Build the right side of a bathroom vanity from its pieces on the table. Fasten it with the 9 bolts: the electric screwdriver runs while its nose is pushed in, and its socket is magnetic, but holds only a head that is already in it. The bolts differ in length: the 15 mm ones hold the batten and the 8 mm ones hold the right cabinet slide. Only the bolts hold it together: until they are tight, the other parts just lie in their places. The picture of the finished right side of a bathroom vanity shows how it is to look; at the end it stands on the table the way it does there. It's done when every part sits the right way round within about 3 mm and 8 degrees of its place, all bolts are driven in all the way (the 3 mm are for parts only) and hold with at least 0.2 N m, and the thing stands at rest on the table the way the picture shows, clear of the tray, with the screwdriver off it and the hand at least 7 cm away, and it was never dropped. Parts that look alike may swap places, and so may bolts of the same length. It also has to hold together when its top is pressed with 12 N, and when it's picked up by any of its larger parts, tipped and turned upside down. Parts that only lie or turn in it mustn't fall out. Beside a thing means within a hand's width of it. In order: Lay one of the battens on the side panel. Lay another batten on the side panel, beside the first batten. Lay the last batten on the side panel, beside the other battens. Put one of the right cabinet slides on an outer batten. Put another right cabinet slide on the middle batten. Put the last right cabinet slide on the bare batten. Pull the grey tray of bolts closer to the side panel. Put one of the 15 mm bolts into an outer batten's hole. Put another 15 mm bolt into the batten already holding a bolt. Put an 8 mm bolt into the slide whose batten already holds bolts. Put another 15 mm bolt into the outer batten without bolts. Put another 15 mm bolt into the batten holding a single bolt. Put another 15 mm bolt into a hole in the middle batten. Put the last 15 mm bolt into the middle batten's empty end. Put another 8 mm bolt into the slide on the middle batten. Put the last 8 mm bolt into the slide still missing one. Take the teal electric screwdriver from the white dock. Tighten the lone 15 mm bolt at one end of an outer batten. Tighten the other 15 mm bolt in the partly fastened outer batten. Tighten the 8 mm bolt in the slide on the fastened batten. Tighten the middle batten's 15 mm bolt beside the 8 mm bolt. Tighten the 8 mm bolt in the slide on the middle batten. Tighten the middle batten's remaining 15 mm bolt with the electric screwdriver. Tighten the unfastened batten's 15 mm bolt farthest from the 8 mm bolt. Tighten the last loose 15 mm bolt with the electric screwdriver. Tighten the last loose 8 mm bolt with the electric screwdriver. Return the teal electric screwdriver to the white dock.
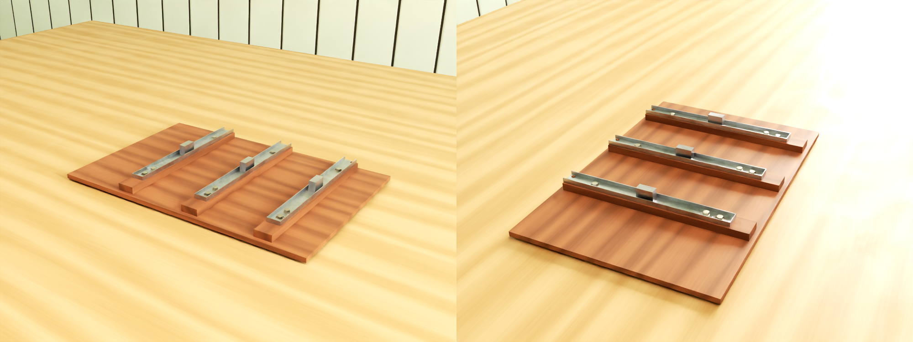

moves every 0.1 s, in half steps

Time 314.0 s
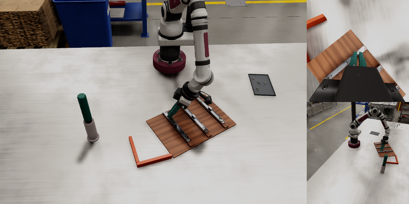C546 R519700426457590509525503597006

hold
hold
hold
hold
R503504499
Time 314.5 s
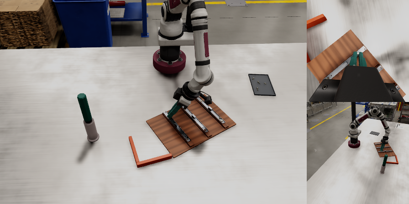C546 R519700426457590509525503597006

hold
hold
hold
hold
hold
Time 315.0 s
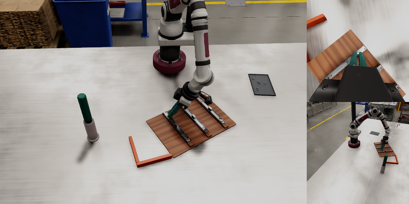C546 R519700426457590509525503597006

hold
hold
hold
hold
hold
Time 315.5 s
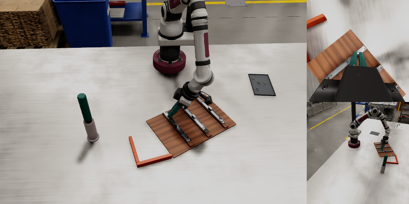C546 R519700426457590509525503597006

hold
hold
hold
hold
hold
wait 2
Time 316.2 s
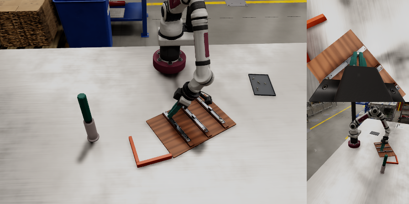C546 R519700426457590509525503597006

hold
hold
hold
hold
hold
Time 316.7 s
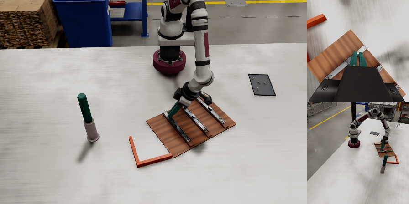C546 R519700426457590509525503597006

hold
hold
hold
hold
R502504501
hold
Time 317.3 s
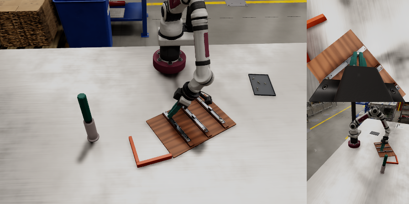C546 R519700426457590509525503597006

hold
hold
hold
hold
hold
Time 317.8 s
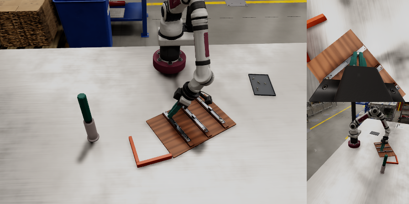C546 R519700426457590509525503597006

hold
hold
hold
hold
hold
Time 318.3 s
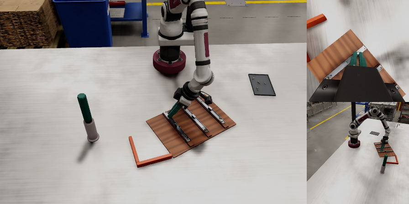C546 R519700426457590509525503597006

hold
hold
hold
hold
hold
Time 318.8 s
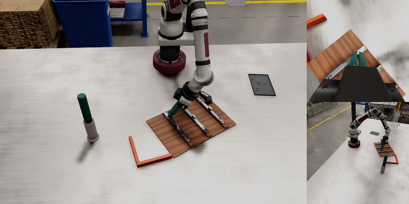C546 R519700426457590509525503597006

hold
hold
hold
hold
R501504498
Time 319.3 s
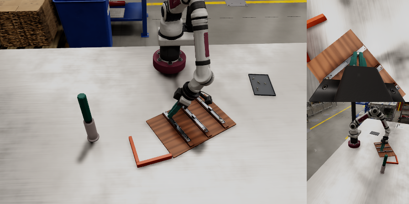C546 R519700426457590509525503597006

hold
hold
hold
R503504499
R502504501
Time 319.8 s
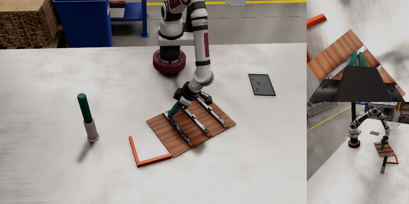C546 R519700426457590509525503597006

hold
R499502502
hold
hold
hold
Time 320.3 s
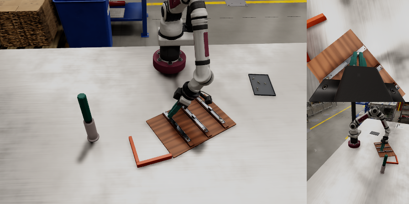C546 R519700426457590508525503597006

hold
hold
hold
hold
hold
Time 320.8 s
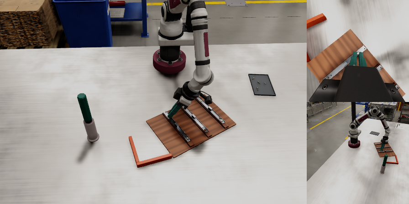C546 R519700426457590508525503597006

hold
R499504502
hold
hold
hold
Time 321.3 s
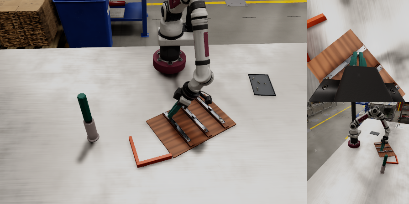C546 R520700426457590508525503597006

R500504500
R499504497
hold
R502504496
hold
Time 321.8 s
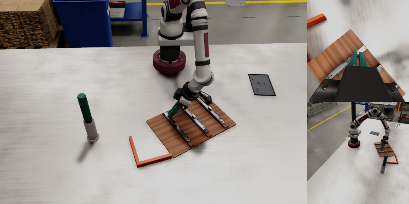C546 R519700426457590509525502597006

hold
hold
hold
hold
hold
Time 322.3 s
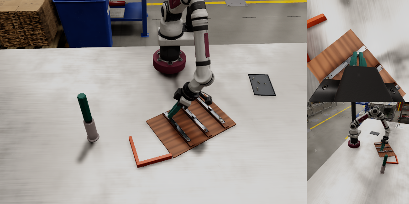C546 R520700426457590509525502597006

hold
hold
hold
hold
hold
hold
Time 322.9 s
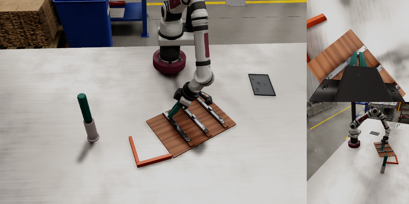C546 R520700426457590509525502597006

hold
hold
hold
hold
hold
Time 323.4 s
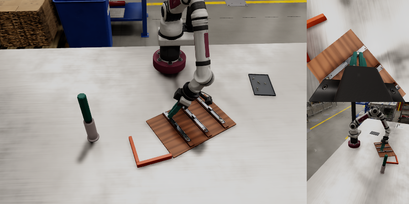C546 R520700426457590509525502597006

hold
hold
hold
hold
hold
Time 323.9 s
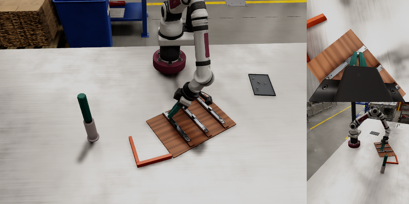C546 R520700426457590509525502597006

hold
hold
hold
hold
hold
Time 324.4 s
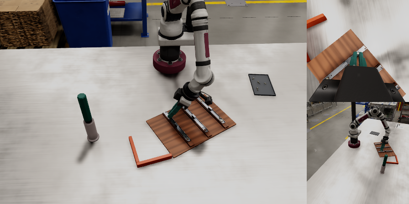C546 R520700426457590509525502597006

hold
hold
hold
hold
hold
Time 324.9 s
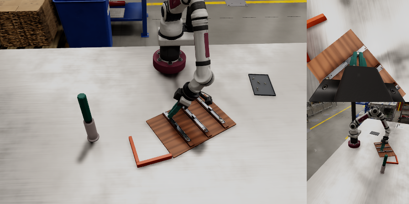C546 R520700426457590509525502597006

hold
hold
hold
hold
hold
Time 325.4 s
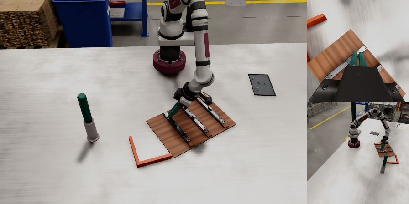C546 R520700426457590509525502597006

hold
hold
hold
hold
hold
hold
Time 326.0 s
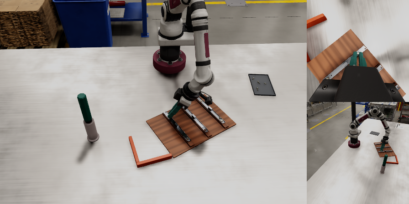C546 R520700426457590509525502597006

hold
hold
hold
hold
hold
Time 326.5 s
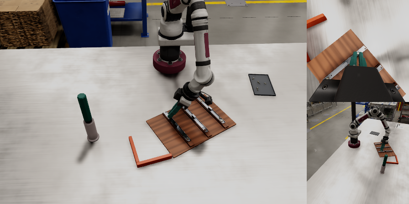C546 R520700426457590509525502597006

hold
hold
hold
hold
hold
hold
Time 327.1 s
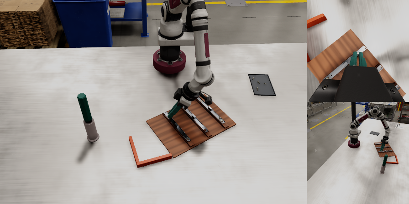C546 R520700426457590509525502597006

hold
hold
hold
hold
hold
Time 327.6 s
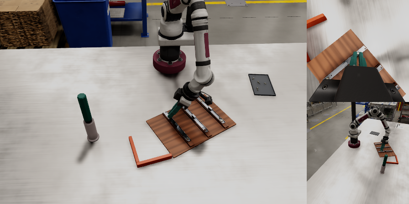C546 R520700426457590509525502597006

R501500498501500498500
R500496500503500497500
R499492502508500497500
R498492504512500497500
R499494502512500497500
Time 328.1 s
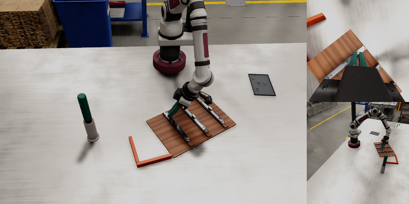C546 R520699426458590512525498597006

hold
hold
hold
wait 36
R499504502
R497508501
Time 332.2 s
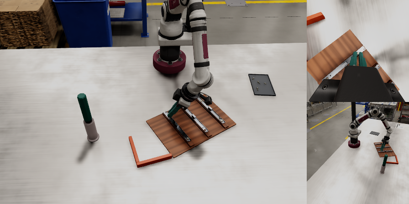C546 R519699426459590516525494597006

R498508499
R500506500
R500504500
R500504500
hold
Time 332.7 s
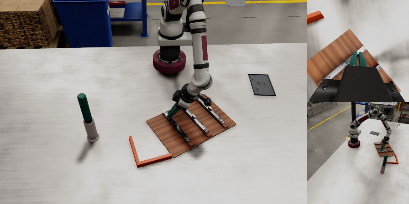C546 R519700426459590516525494597006

hold
hold
hold
hold
hold
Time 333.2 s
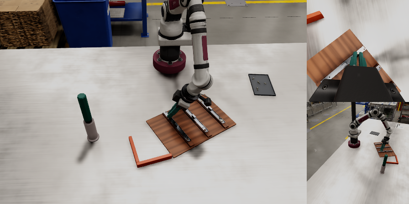C546 R519700426459590516525494597006

hold
hold
hold
R500504500
hold
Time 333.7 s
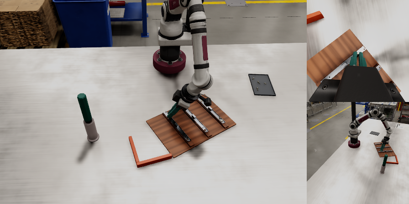C546 R519700426459590516525494597006

hold
hold
R502504501
hold
hold
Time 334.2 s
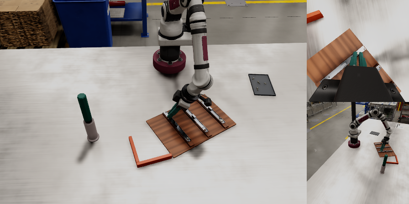C546 R519701427459590516525494597006

hold
hold
hold
hold
hold
R501500498500500500514
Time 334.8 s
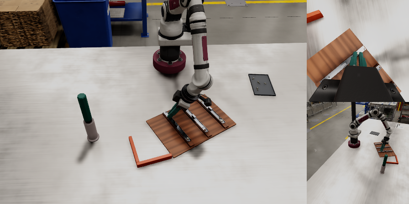C546 R519701427459590516525494597006

R501500498500500500504
hold
hold
hold
hold
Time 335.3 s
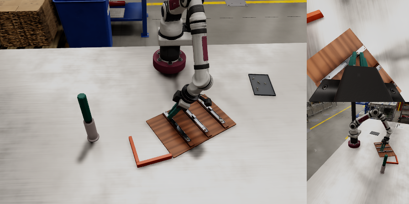C546 R519701426459590516525494597010

hold
hold
hold
hold
hold
